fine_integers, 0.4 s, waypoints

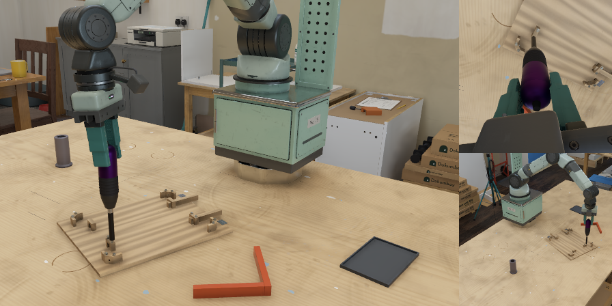R 567 -13 203, -3 8 -100, -93 -38 0, 34. Camera 1094 614 485, -78 -53 -33, -57 82 2
56747,-1345,20330,-25625,17235,1177,3438

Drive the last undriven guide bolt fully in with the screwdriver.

56665,-1390,19913,-25656,17257,1225,0
